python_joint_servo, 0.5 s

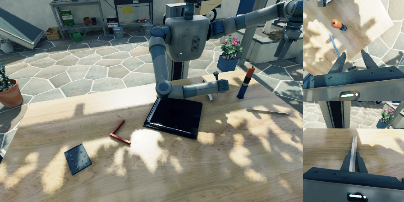R joints 61 12 -74 94 -66 96 -82, 367 72 22, -75 20 -63, 25 97 0, 20. L joints 135 61 -115 108 -67 98 -80, 513 399 290, 1 1 -100, -84 55 0, 62. Torso joints 584. Base. Camera 1225 -558 743, -75 17 -64, 24 97 -3
right.servo_j([1.073, 0.210, -1.300, 1.644, -1.155, 1.670, -1.432])
right.gripper.move(0.020)
left.servo_j([2.349, 1.069, -2.011, 1.880, -1.171, 1.709, -1.394])
left.gripper.move(0.062)
torso.move(0.584)
base.move(0.000, 0.000, 0.000)

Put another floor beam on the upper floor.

right.servo_j([1.159, 0.216, -1.267, 1.676, -1.077, 1.681, -1.251])
right.gripper.move(0.000)
left.servo_j([2.340, 1.058, -1.974, 1.943, -1.144, 1.621, -1.237])
left.gripper.move(0.013)
